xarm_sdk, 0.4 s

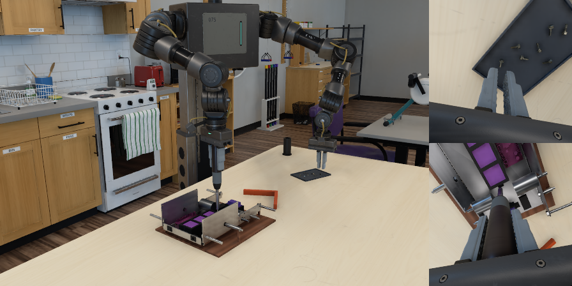R 573 -306 201, 0 1 -100, -99 -10 0, 30. L 407 316 42, 0 0 -100, -88 -48 0, 10. Base. Camera 1646 -928 602, -84 48 -26, 50 87 -2
right.set_servo_cartesian([572.7, -305.6, 200.7, -179.9, 0.8, -84.2])
right.set_gripper_position(233)
left.set_servo_cartesian([407.4, 316.4, 41.9, -180.0, 0.1, -61.5])
left.set_gripper_position(76)
base.move(0.0, 0.0, 0.0)

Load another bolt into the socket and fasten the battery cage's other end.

right.set_servo_cartesian([571.5, -305.1, 201.6, -179.7, 0.3, -84.2])
right.set_gripper_position(1)
left.set_servo_cartesian([407.3, 316.9, 40.2, -179.9, 0.1, -61.5])
left.set_gripper_position(77)
